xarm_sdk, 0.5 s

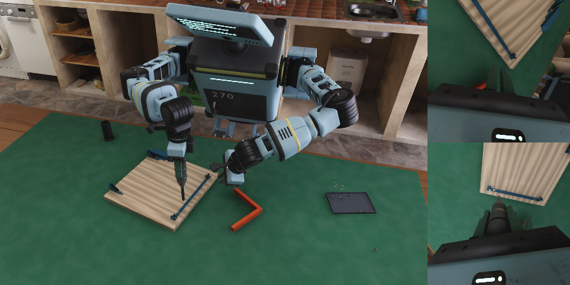R 607 -58 204, 1 -4 -100, -98 -20 0, 35. L 487 42 80, -27 -48 -84, -84 -31 44, 8. Base. Camera 1317 261 889, -76 -23 -60, -27 96 -1
right.set_servo_cartesian([606.6, -58.4, 204.2, -179.9, -2.2, -78.4])
right.set_gripper_position(270)
left.set_servo_cartesian([487.4, 41.9, 80.2, 152.1, -18.5, -60.3])
left.set_gripper_position(62)
base.move(0.0, 0.0, 0.0)

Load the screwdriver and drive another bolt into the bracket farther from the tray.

right.set_servo_cartesian([523.2, -19.2, 246.5, -180.4, -2.0, -75.7])
right.set_gripper_position(195)
left.set_servo_cartesian([509.8, 147.0, 79.5, 154.3, 3.1, -23.1])
left.set_gripper_position(70)
base.move(-0.1, 0.0, 0.0)
